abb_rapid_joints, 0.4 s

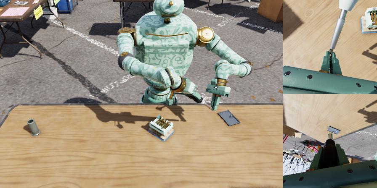R joints 102 3 -75 48 -88 96 53, 581 93 1047, -22 68 -70, -65 -63 -41, 33. L joints 56 52 -40 125 84 -101 -151, 533 221 929, 54 -21 -82, -74 -58 -34, 4. Torso joints 249. Base. Camera 1357 -170 1695, -78 1 -63, 2 100 0
T_ROB_R: MoveAbsJ [102.5,2.7,-74.9,48.4,-87.9,95.6,53.4], vmax, fine, tool0;
T_ROB_R: g_MoveTo 33.4;
T_ROB_L: MoveAbsJ [55.6,51.6,-39.6,124.8,84.3,-101.4,-151.4], vmax, fine, tool0;
T_ROB_L: g_MoveTo 3.7;
Set_torso [248.9];
Set_base [0.0,0.0,0.0];

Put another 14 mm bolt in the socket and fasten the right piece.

T_ROB_R: MoveAbsJ [102.4,2.8,-74.8,48.5,-87.8,95.6,53.4], vmax, fine, tool0;
T_ROB_R: g_MoveTo 0.4;
T_ROB_L: MoveAbsJ [56.4,51.6,-39.7,124.9,85.2,-102.1,-150.7], vmax, fine, tool0;
T_ROB_L: g_MoveTo 0.0;
